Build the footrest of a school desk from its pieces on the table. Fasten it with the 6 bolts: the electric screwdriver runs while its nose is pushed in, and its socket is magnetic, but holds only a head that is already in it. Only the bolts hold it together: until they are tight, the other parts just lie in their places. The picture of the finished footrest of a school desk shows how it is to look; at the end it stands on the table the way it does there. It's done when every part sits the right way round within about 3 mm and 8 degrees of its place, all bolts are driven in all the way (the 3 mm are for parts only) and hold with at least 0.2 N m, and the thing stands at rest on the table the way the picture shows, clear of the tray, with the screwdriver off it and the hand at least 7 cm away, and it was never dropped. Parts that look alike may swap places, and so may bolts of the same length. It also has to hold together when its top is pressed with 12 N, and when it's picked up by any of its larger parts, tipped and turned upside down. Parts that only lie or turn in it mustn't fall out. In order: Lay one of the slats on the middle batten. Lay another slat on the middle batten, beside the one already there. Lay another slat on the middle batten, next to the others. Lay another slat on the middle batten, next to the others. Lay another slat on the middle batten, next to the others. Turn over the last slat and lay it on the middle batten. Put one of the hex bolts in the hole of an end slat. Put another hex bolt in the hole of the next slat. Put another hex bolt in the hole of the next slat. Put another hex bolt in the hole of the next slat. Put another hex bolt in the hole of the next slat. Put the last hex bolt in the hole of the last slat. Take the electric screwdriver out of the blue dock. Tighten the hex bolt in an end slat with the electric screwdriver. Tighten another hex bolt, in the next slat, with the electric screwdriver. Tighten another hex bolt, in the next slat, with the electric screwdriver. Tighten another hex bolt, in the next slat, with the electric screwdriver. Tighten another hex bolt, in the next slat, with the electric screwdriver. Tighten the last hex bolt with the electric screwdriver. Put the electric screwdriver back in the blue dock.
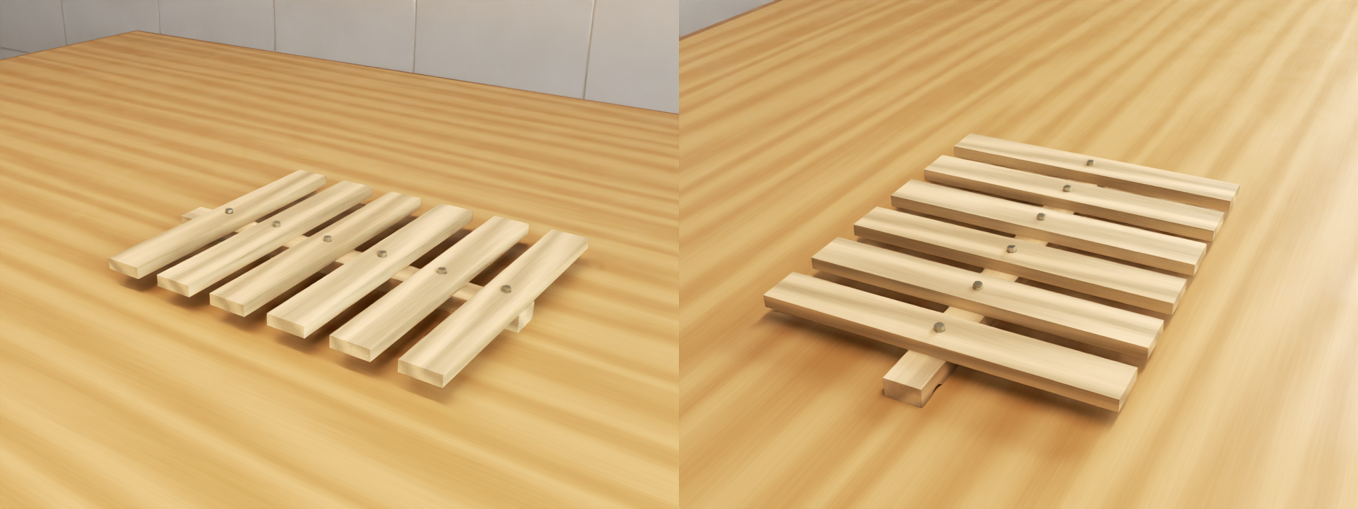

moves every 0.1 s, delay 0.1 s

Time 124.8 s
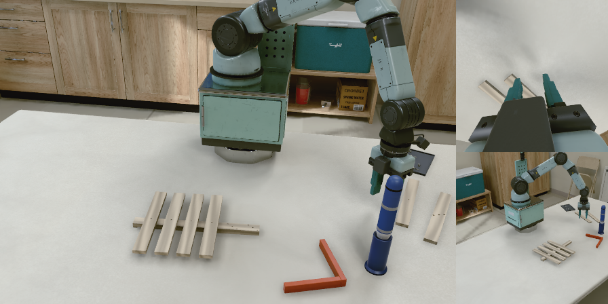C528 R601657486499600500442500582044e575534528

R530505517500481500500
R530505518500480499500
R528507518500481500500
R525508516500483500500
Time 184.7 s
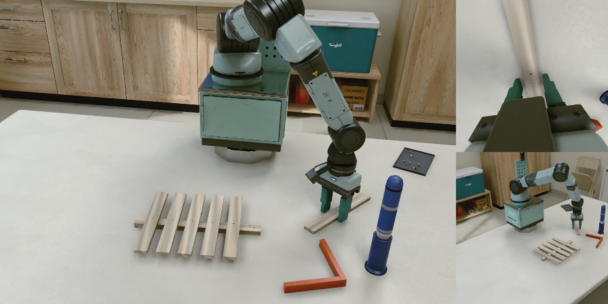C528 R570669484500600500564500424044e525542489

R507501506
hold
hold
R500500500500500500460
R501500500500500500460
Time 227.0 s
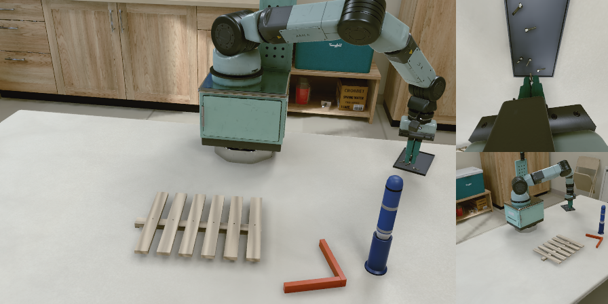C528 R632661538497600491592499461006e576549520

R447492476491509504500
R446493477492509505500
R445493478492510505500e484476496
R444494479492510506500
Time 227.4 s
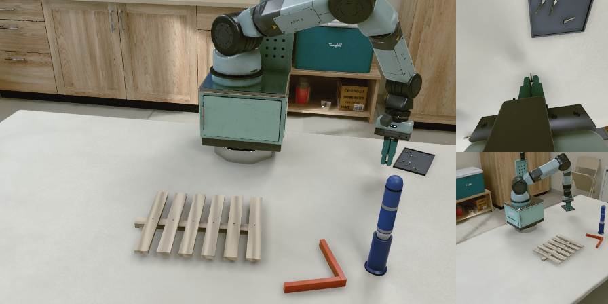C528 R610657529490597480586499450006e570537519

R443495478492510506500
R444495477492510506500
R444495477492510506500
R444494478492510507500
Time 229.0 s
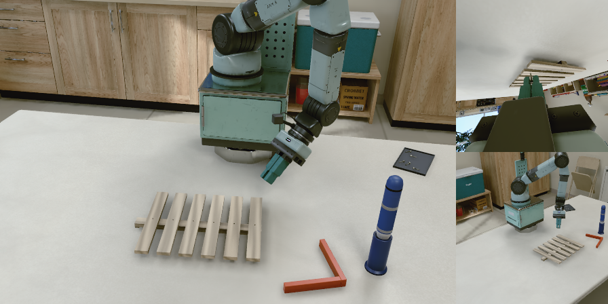C528 R521652495439572467547500412006e550528507

R446499480496510509500
R445498479496509509500
R445498479496509509500
R444500479497510510500
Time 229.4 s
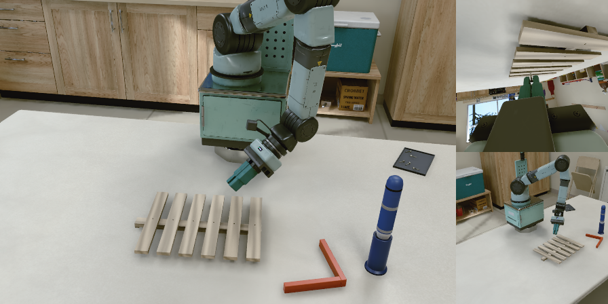C528 R499651487426561472535500406006e543533500

R445501480497510510500
R445501481497510509500e475519482
R445501481497510509500
R448502482498509509500
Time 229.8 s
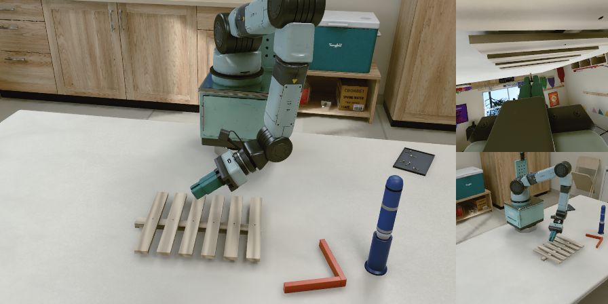C528 R473652478414549483519500402006e531542491

R450503483499509510500
R454505484499508509500
R464508487499506506500
R478511490499504504500
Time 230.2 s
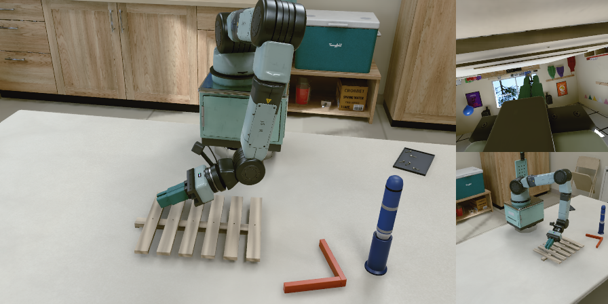C528 R455654471408538493508500400006e523552485

R489510494
R496509497
R499505499
hold
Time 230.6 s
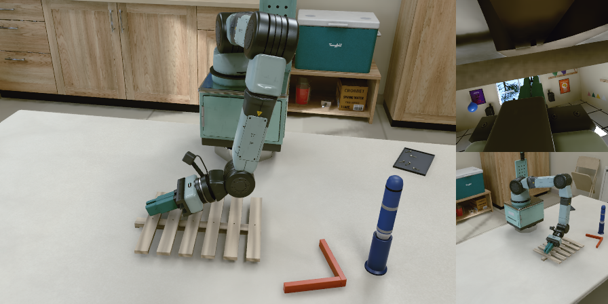C528 R451657470407536495506500400006e521556484

hold
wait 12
R500501500
R501503500
R501504500
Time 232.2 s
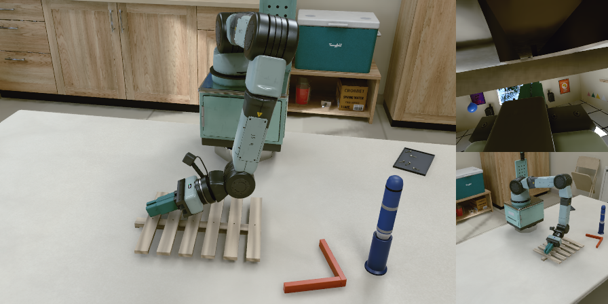C528 R452658470407536494506500400006e521557484

R501504500
R500503500
R500503500
R500503500
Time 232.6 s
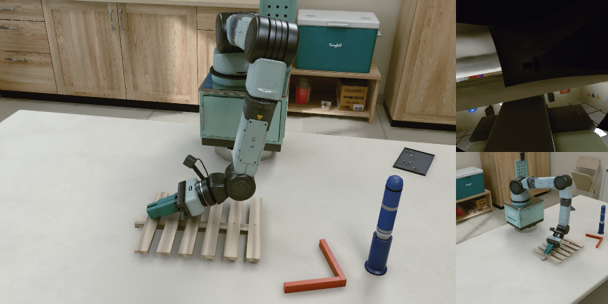C528 R452659470407536494506500400006e522558484

hold
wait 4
R500500500500500500521
hold
hold
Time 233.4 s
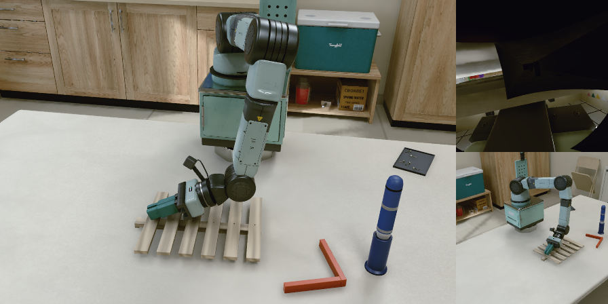C528 R452660470407536494506500400006e522559484

hold
hold
hold
hold
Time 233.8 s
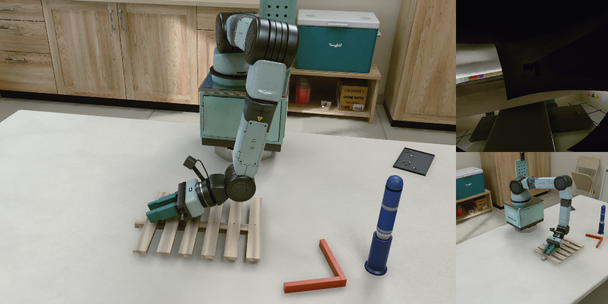C528 R452660470407536494506500400027e522559484

hold
hold
hold
hold
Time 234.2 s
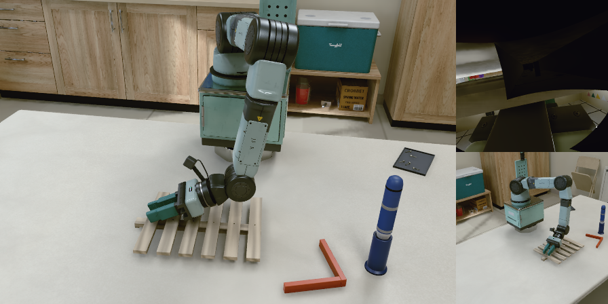C528 R452660470407536494506500400027e522559484

hold
hold
hold
hold
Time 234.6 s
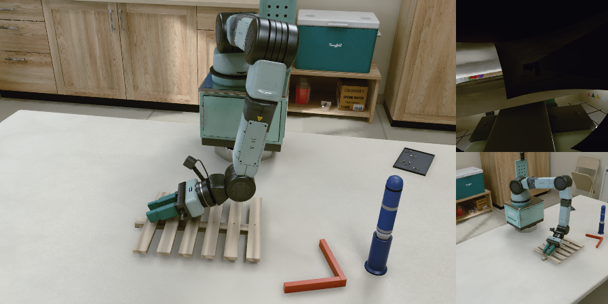C528 R452660470407536494506500400027e522559484

hold
hold
hold
hold
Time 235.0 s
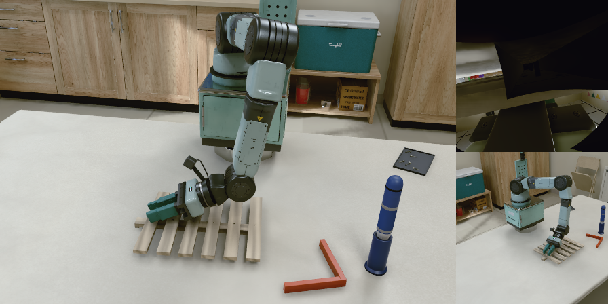C528 R452660470407536494506500400027e522559484

hold
hold
hold
hold
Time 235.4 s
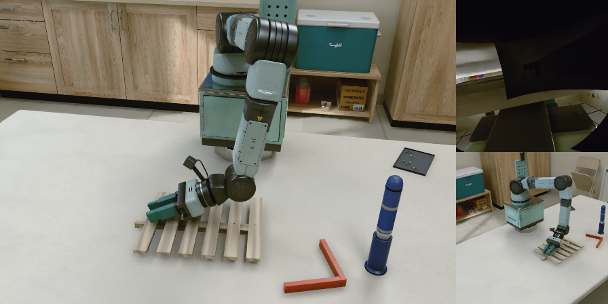C528 R452660470407536494506500400027e522559484

hold
hold
hold
hold
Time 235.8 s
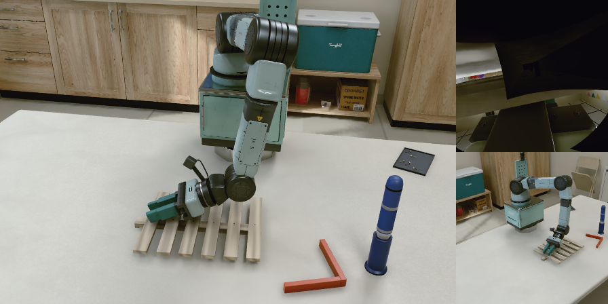C528 R452660470407536494506500400027e522559484

hold
hold
hold
hold
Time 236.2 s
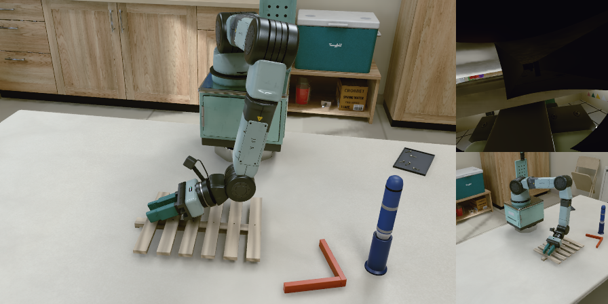C528 R452660470407536494506500400027e522559484

hold
hold
hold
hold
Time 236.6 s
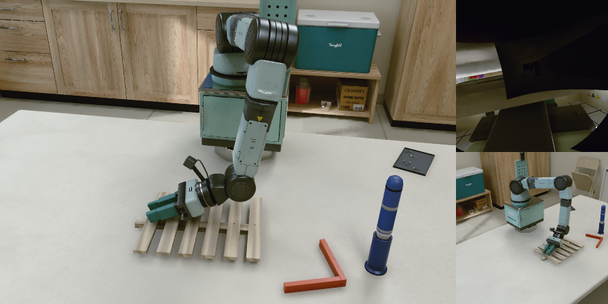C528 R452660470407536494506500400027e522559484

hold
hold
hold
hold
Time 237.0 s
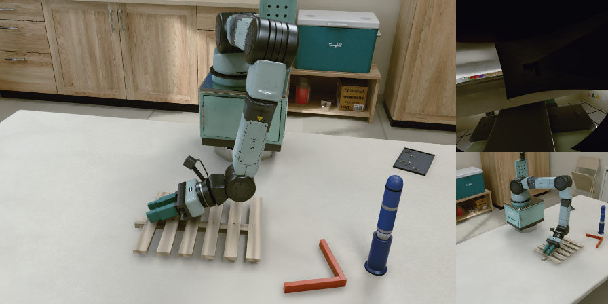C528 R452660470407536494506500400027e522559484

hold
hold
hold
hold
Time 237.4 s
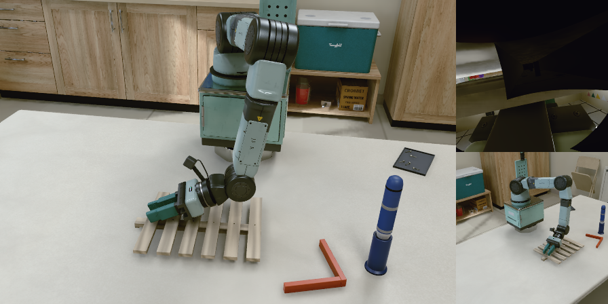C528 R452660470407536494506500400027e522559484

hold
hold
hold
hold
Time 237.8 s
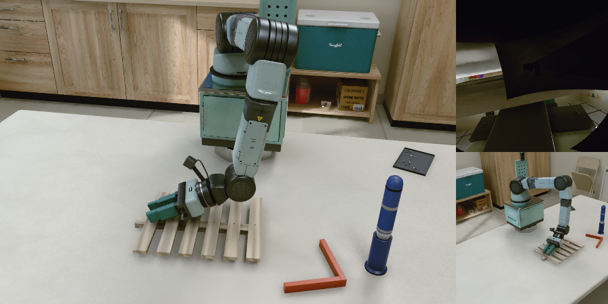C528 R452660470407536494506500400027e522559484

hold
hold
hold
hold
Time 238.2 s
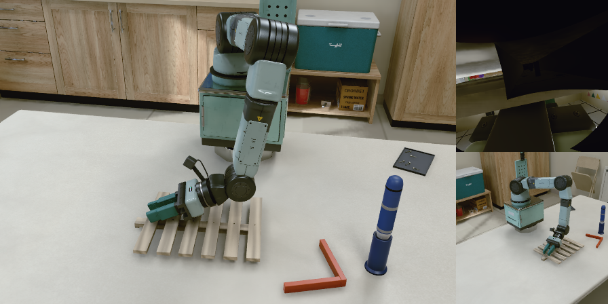C528 R452660470407536494506500400027e522559484

hold
hold
hold
hold
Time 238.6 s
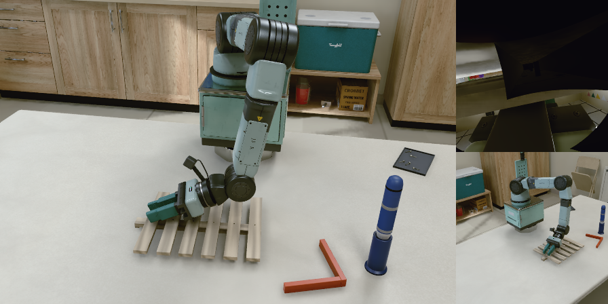C528 R452660470407536494506500400027e522559484

hold
hold
hold
hold
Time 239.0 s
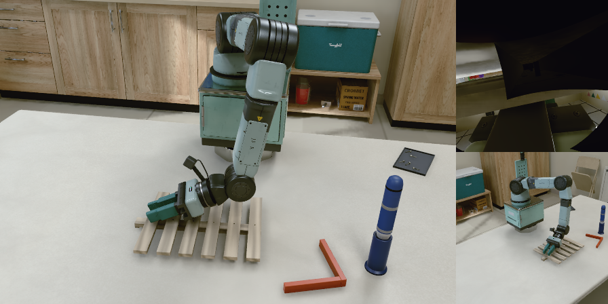C528 R452660470407536494506500400027e522559484

hold
hold
hold
hold
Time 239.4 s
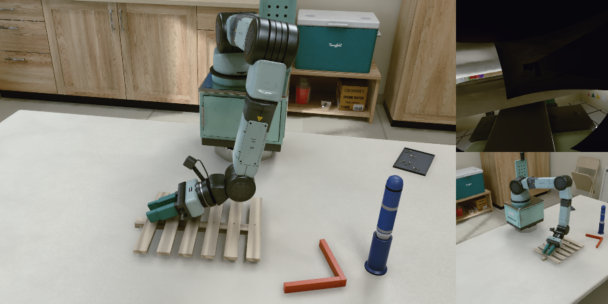C528 R452660470407536494506500400027e522559484

hold
hold
hold
hold
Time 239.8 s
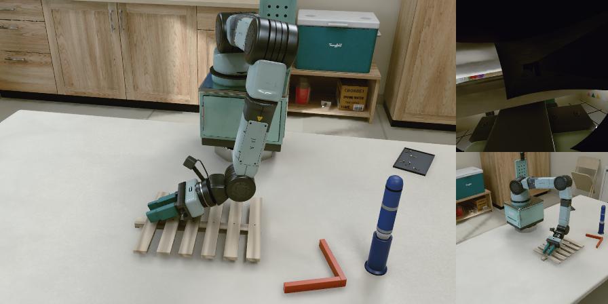C528 R452660470407536494506500400027e522559484

hold
hold
hold
hold
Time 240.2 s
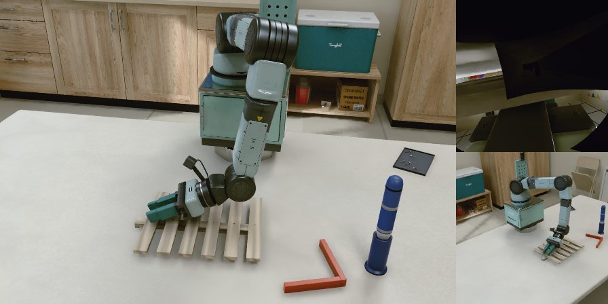C528 R452660470407536494506500400027e522559484

hold
hold
hold
hold
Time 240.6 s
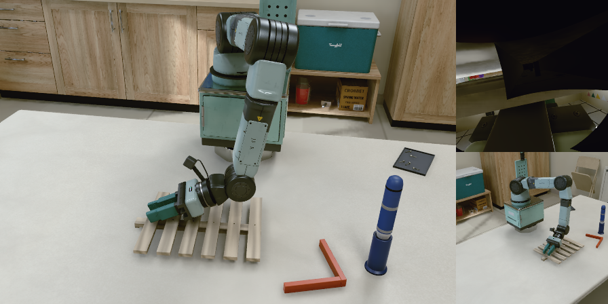C528 R452660470407536494506500400027e522559484

hold
hold
hold
hold
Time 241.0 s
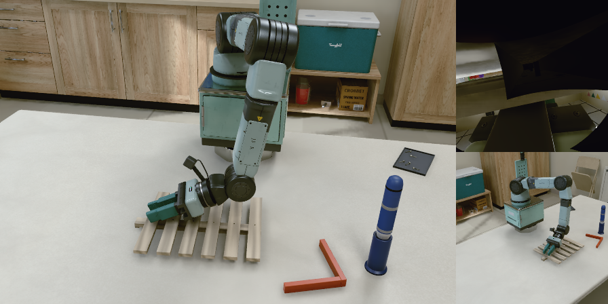C528 R452660470407536494506500400027e522559484

hold
hold
hold
hold
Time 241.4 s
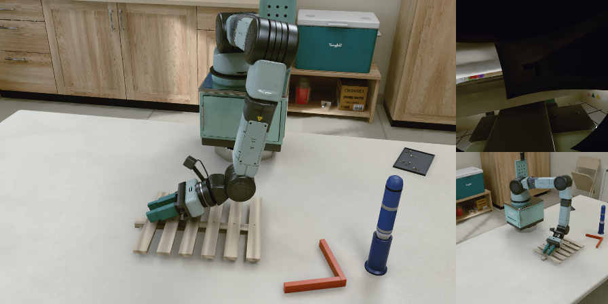C528 R452660470407536494506500400027e522559484

hold
hold
hold
hold
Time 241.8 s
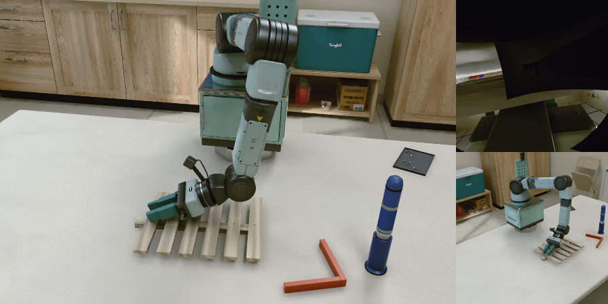C528 R452660470407536494506500400027e522559484

hold
hold
hold
hold
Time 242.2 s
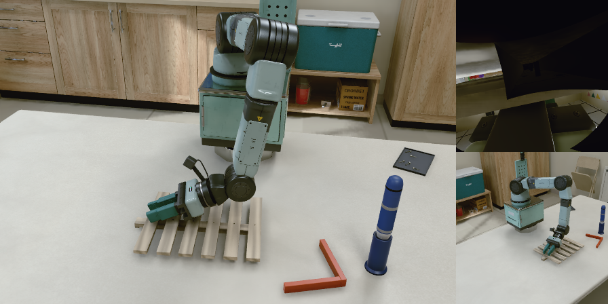C528 R452660470407536494506500400027e522559484

hold
hold
hold
hold
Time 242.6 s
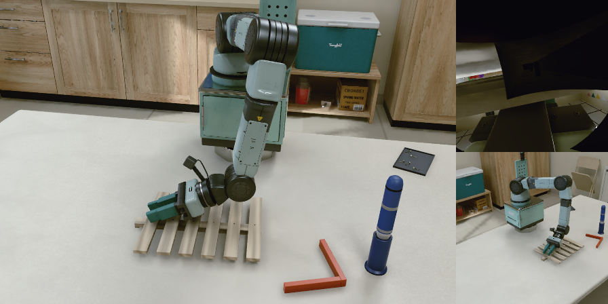C528 R452660470407536494506500400027e522559484

hold
hold
hold
hold
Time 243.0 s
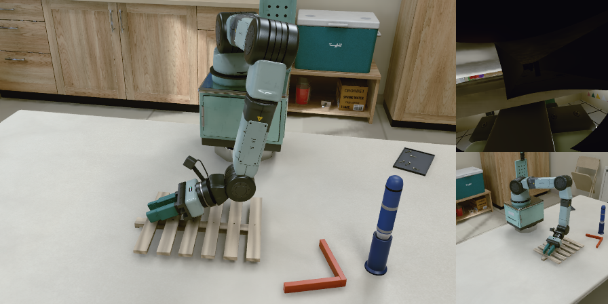C528 R452660470407536494506500400027e522559484

hold
hold
hold
hold
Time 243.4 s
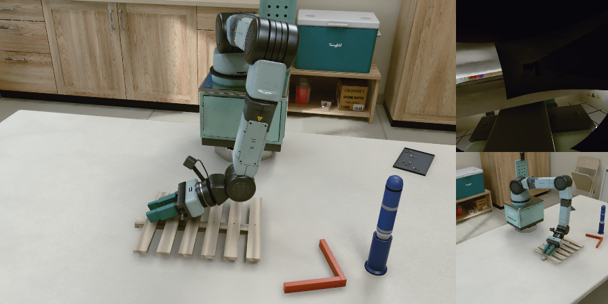C528 R452660470407536494506500400027e522559484

hold
hold
hold
hold
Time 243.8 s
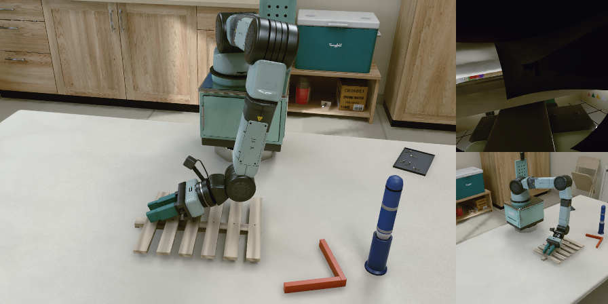C528 R452660470407536494506500400027e522559484

hold
hold
hold
hold
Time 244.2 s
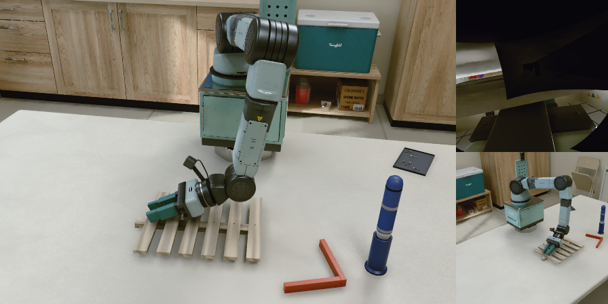C528 R452660470407536494506500400027e522559484

hold
hold
hold
hold
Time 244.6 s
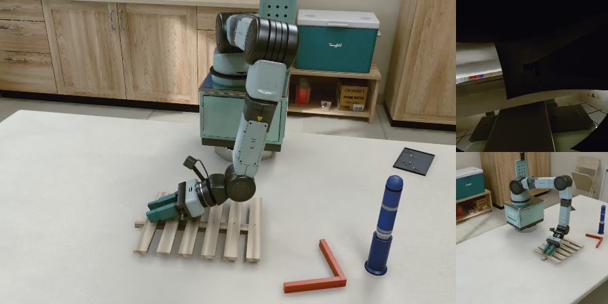C528 R452660470407536494506500400027e522559484

hold
hold
hold
hold
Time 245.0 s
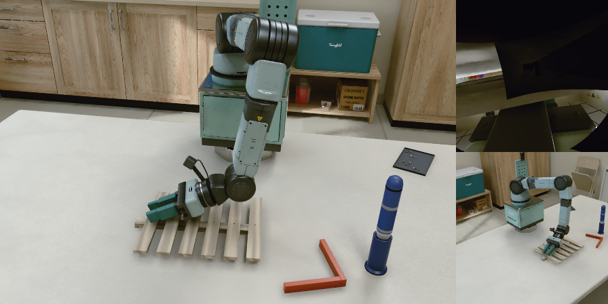C528 R452660470407536494506500400027e522559484

hold
hold
hold
hold
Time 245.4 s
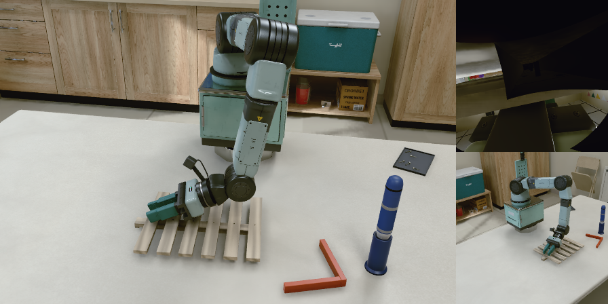C528 R452660470407536494506500400027e522559484

hold
hold
hold
hold
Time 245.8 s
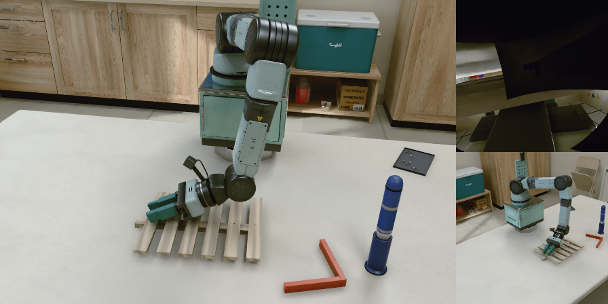C528 R452660470407536494506500400027e522559484

hold
hold
hold
hold
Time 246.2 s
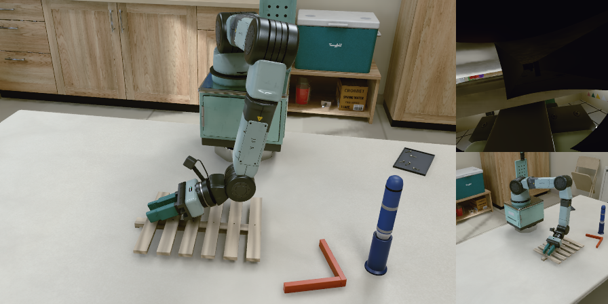C528 R452660470407536494506500400027e522559484

hold
hold
hold
R500497500
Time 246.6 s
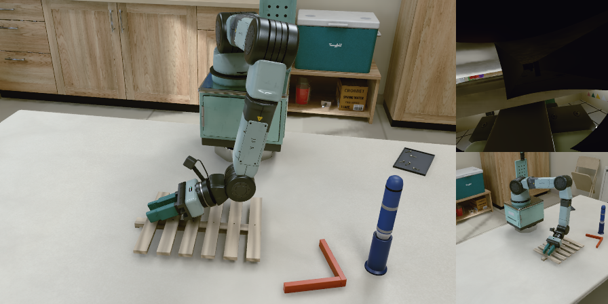C528 R452660470407536494506500400027e522559484

R502492500
R509487502500500499500
R519485505500501497504
R532486509500502494500
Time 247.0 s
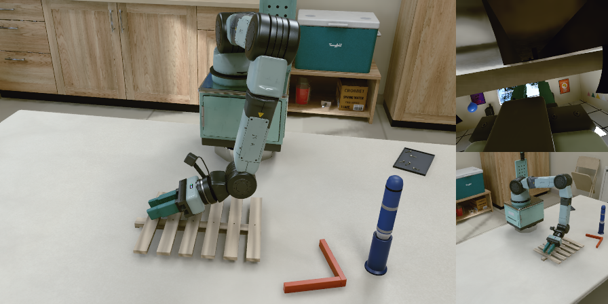C528 R453657470407536494506500400027e522556484

R542490513500502493500
R550494516501503492500
R554496518501503491500e512478511
R556497519500503490500
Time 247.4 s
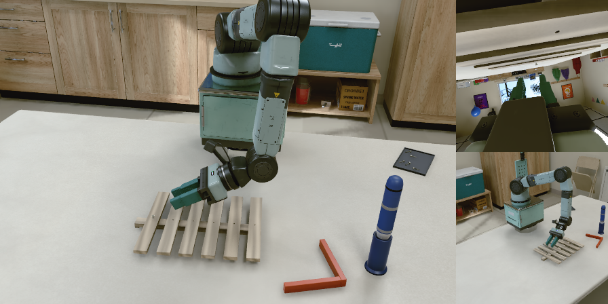C528 R469652475411545497503500400031e528546488

R555499519500503491500
R554501520500503491500
R554501520500503491500
R555501520500503490500
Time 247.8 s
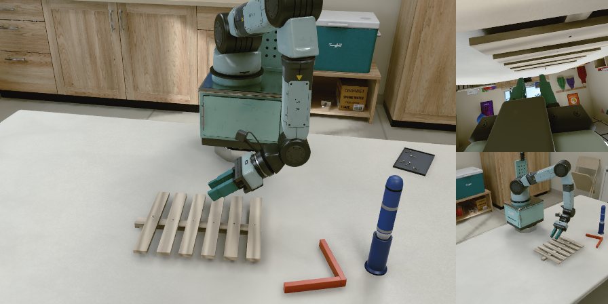C528 R492652483417556500500499400031e533538493

R554502521500503490504
R553502521500503490500
R555502522500503490500
R555501523500503490500
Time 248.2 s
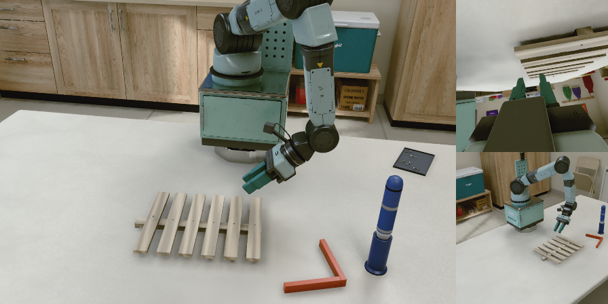C528 R514652491426567502496499400035e539534497

R553500523500503491500e511495508
R554501523500503491500
R554502522499503491500
R555502524499503490500
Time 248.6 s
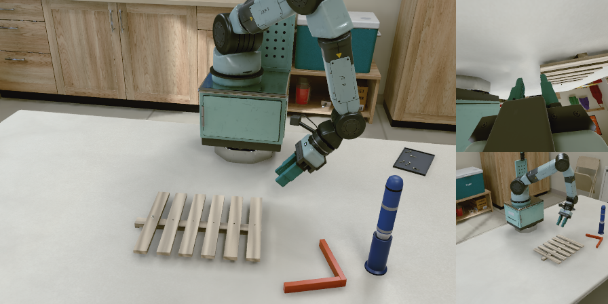C528 R539652501436577505491500400035e547532502

R551501524499503490500
R550500524499503490500
R553500526499503490500
R552502526499503490500
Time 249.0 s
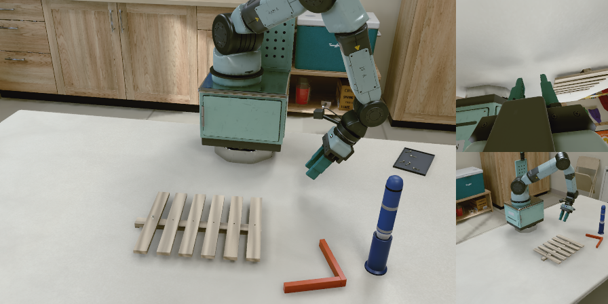C528 R561653511448585506487499401035e554531507

R552505527499503490500
R552505528499503490500
R552504527499503491500e519507512
R550503527499503491500
